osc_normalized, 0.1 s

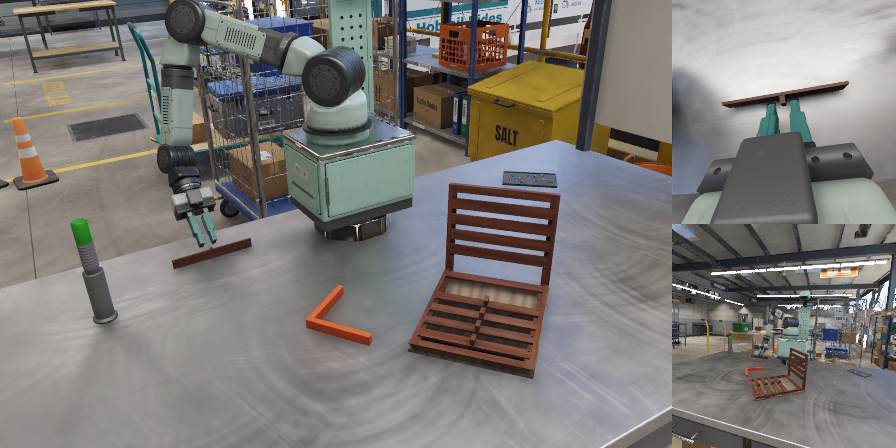R -69 -361 33, 71 2 -71, 3 -100 -1, 20. Camera 1164 -625 656, -80 40 -44, 47 88 -6

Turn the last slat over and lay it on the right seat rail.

[0.019, -0.001, -0.018, 0.000, 0.000, 0.000, 0.58]
